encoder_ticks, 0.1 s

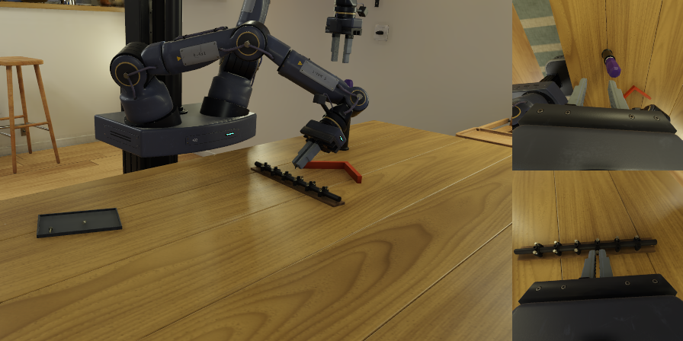R joints -35 86 -10 42 -39 102 -39, 526 -25 47, -14 -75 -64, -99 17 3, 6. L joints -33 1 -41 98 -20 79 -105, 372 339 283, -1 -1 -100, 98 -18 -1, 38. Torso joints 456. Base. Camera 1264 -976 397, -65 70 -30, 72 69 5
1648,3029,1930,2530,1607,3212,1600,6,1670,2060,1580,3160,1825,2952,854,38,456,0,0,2048

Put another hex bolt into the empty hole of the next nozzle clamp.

1651,3023,1930,2545,1606,3202,1603,0,1669,2060,1580,3160,1825,2953,854,38,456,0,0,2048
